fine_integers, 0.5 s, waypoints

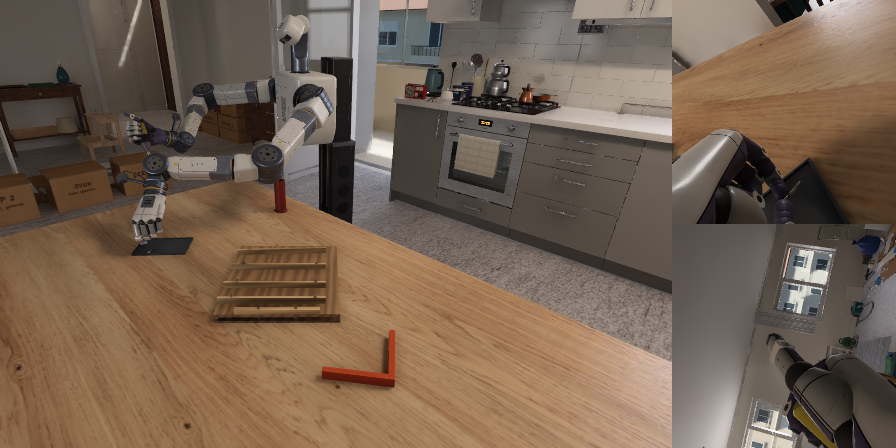R 683 -18 279, 37 77 52, 92 -40 -6, 0, tips 67 94 80, 21 42 82, 5 40 80, -11 39 78, -29 45 76. L 688 445 21, 2 5 -100, -42 -91 -6, 0, tips 18 -39 106, 19 -55 108, 7 -45 63, -11 -43 56, -22 -42 51. Base. Camera 622 1575 564, -38 -82 -43, -91 42 1
68263,-1786,27884,-10231,-5977,-17508,0,6694,9403,7978,2129,4159,8240,454,3996,8007,-1132,3875,7795,-2868,4516,7553,68846,44505,2147,-30136,6561,-129,0,1755,-3939,10568,1870,-5530,10751,658,-4490,6274,-1051,-4262,5587,-2185,-4166,5103,0,0,0

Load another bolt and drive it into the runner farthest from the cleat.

68263,-1758,27957,-10269,-5986,-17489,0,6524,9470,8084,2138,4065,7828,464,4028,7437,-1189,3884,7209,-2876,4519,7396,68829,44502,2198,-30167,6579,-139,0,1784,-4367,10312,1968,-4974,10424,656,-4421,6337,-1028,-4239,5604,-2139,-4163,5103,0,-1,0
